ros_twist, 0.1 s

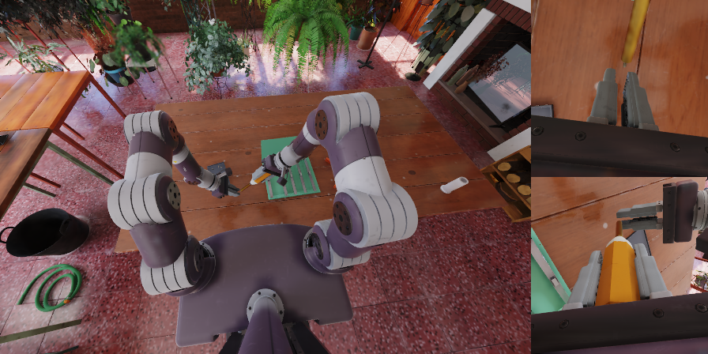R 371 -25 955, 2 65 -76, 0 76 65, 35. L 372 87 839, -1 -58 -82, -100 0 1, 12. Base. Camera 9 -8 1590, 49 -6 -87, -12 -99 0

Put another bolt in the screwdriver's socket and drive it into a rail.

right_twist: {linear: {x: 0.004, y: -0.013, z: 0.007}, angular: {x: 0.00, y: 0.00, z: 0.00}}
right_gripper: {position: 0.025}
left_twist: {linear: {x: 0.006, y: 0.012, z: -0.007}, angular: {x: 0.03, y: -0.04, z: -0.05}}
left_gripper: {position: 0.013}
cmd_vel: {linear: {x: 0.000, y: 0.000}, angular: {z: 0.00}}
